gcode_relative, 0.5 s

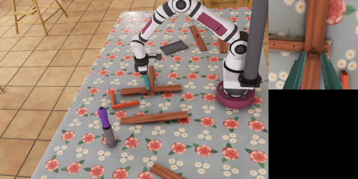R 418 -9 48, -7 -1 -100, -16 99 0, 29. Camera 111 1071 959, 26 -73 -64, -97 -22 -14

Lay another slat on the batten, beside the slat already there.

G91 G1 X-33.0 Y-84.8 Z23.8 A0.4 B-2.2 C-13.0 S31.6
